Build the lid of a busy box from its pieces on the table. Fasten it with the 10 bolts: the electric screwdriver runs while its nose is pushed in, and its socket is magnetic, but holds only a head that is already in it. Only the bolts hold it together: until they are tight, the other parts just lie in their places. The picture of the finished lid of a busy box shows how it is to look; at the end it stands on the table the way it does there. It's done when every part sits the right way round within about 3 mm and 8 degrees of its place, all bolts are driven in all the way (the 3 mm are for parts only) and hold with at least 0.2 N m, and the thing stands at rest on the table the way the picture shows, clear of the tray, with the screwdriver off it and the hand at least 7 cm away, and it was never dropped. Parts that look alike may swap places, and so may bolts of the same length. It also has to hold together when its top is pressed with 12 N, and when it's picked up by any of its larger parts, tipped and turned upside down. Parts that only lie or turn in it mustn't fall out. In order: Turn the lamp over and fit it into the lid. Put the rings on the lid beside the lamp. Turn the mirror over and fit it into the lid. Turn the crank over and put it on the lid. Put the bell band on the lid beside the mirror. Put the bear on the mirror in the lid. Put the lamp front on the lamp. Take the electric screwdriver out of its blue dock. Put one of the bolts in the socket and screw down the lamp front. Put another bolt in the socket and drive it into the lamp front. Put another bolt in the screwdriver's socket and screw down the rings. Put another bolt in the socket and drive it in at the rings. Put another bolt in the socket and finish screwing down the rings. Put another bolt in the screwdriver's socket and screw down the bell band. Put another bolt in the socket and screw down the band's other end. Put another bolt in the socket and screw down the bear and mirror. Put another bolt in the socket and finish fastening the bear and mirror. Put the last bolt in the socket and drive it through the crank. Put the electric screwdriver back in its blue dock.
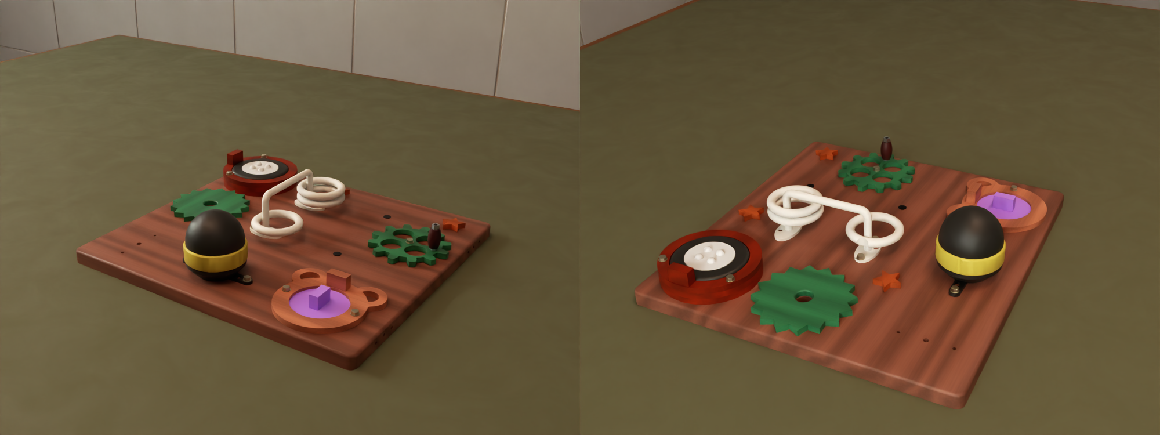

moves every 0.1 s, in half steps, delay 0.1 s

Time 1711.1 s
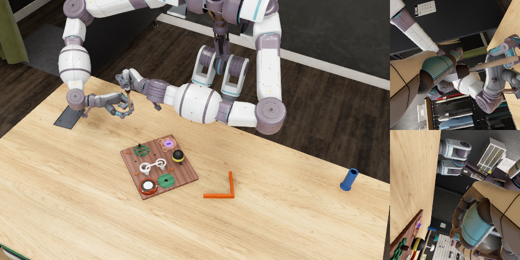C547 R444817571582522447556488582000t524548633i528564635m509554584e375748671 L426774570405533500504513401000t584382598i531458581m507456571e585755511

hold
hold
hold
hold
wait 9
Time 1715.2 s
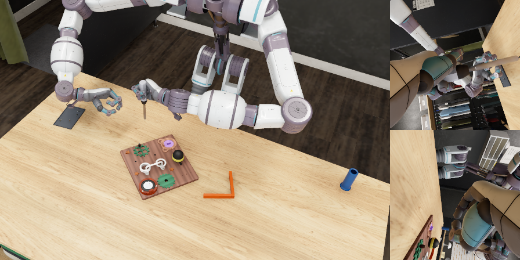C547 R424818576573545448563485576000t524542633i527574635m509553590e373739677 L449776549406533488517513402000t584382598i531458581m507456571e615755515

R430494506525510525500t500499500 L578524431500476498500
R430496508527510525500m500501501 L580524431500478498500
R426494507527510527500 L580524433500478500500
R426496505525508527500 L580528433500476500500
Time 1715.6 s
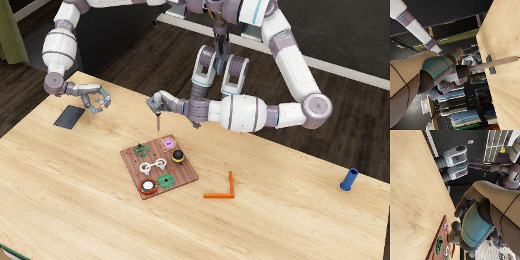C547 R411818577561564453570484569003t524541633i527575635m508554593e372735679 L464780536409533475530513406000t584382598i531458581m507456571e630755520

R430498504525508525500 L578530431500476500500
R430498502527510525500 L576530433500478498500
R432498502527510527500 L572532434500480498500
R434502502527508527500e497484480 L560538446500482500500
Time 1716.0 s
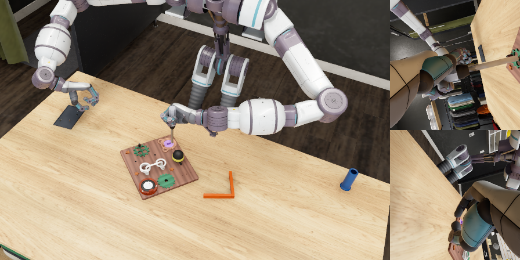C547 R393818579543583464578485560003t524541633i527575635m508554593e371731677 L482787520415533460546513412000t584382598i531458581m507456571e650755532

R438506502527508525500 L545548458500486500500
R440512502527508525500 L529554471
R444520502527510525500 L517554483
R450530500527508525500 L508548492
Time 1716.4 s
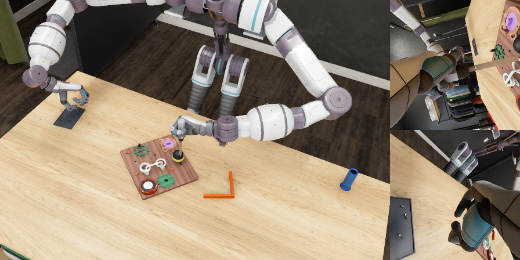C547 R380821580526594479584489553003t524541633i527575635m508554593e371730672 L489798513417533455551513415000t584382598i531458581m507456571e655762539

R456538498529508523500 L506536496
R464548497529510521500 L504524498
R470556497531510521500 L504514498500498498500
R478560497529508519500
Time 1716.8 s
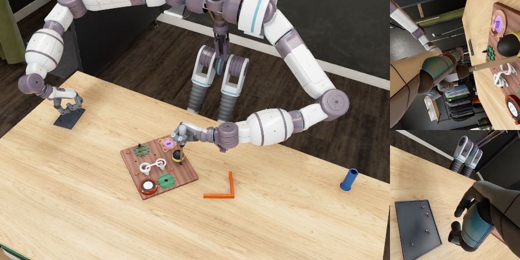C547 R371830580511599498589491545003t524541633i527575635m508554593e372733661 L490804512417533454552513415000t584382598i531458581m507456571e655765541

R484558497525508517500e508518440
R488550500522506515500
R488538500516504513500
R492526500512504508500
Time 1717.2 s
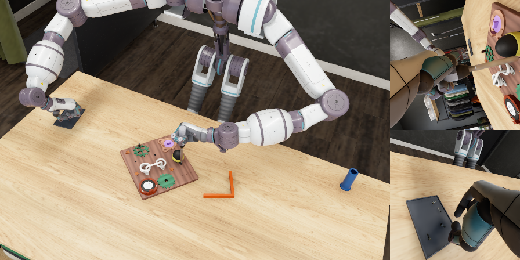C547 R367840581501599513592494539003t524541633i527575635m508554593e373737651 L490804512418533454552513416000t584382598i531458581m507456571e655765541

R496516500
R498506500502500502500
hold
hold
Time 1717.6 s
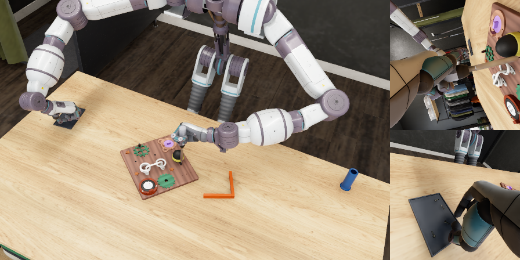C547 R367843581500599516592494538003t524541633i527575635m508554593e374738649 L490804512418533454552513416000t584382598i531458581m507456571e655765541

hold
hold
hold
hold
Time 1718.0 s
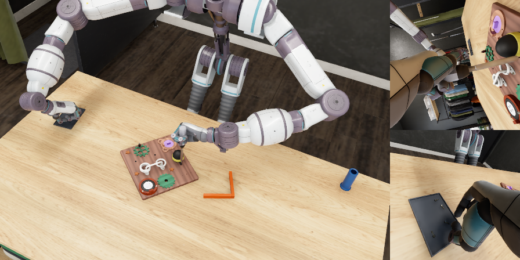C547 R367842581499599516592494538003t524541633i527575635m508554593e374738649 L490804512418533454552513416000t584382598i531458581m507456571e655765541

hold
hold
hold
hold
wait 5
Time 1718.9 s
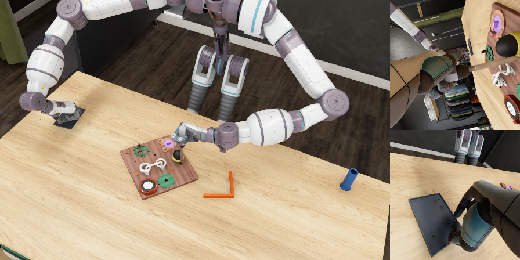C547 R367842581499599516592494538003t524541633i527575635m508554593e374738649 L490804512418533454552513416000t584382598i531458581m507456571e655765541

hold
hold
hold
hold
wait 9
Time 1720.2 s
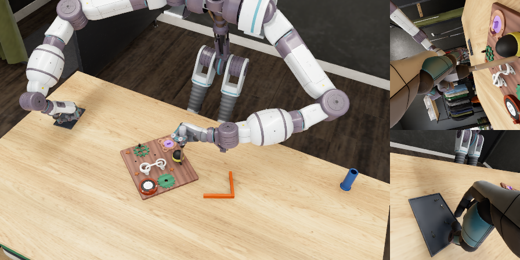C547 R367842581499599516592494538003t524541633i527575635m508554593e374738649 L490804512418533454552513416000t584382598i531458581m507456571e655765541

hold
hold
hold
hold
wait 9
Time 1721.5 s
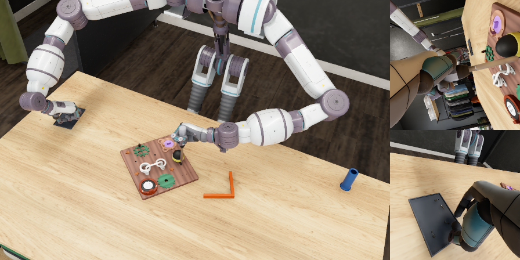C547 R367842581499599516592494538003t524541633i527575635m508554593e374738649 L490804512418533454552513416000t584382598i531458581m507456571e655765541

hold
hold
hold
hold
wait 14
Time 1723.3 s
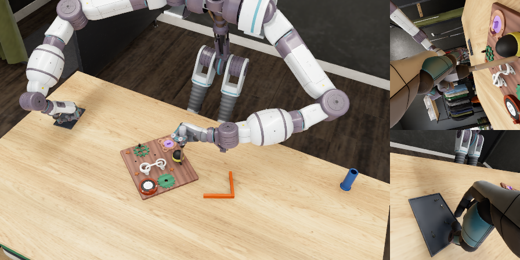C547 R367842581499599516592494538003t524541633i527575635m508554593e374738649 L490804512418533454552513416000t584382598i531458581m507456571e655765541

hold
hold
hold
hold
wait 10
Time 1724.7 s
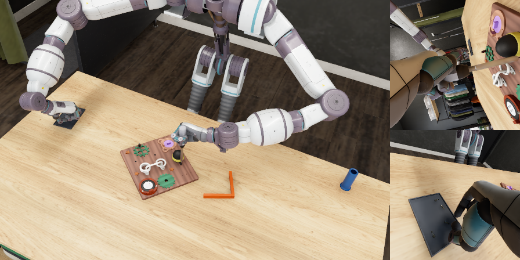C547 R367842581499599516592494538003t524541633i527575635m508554593e374738649 L490804512418533454552513416000t584382598i531458581m507456571e655765541

hold
hold
hold
hold
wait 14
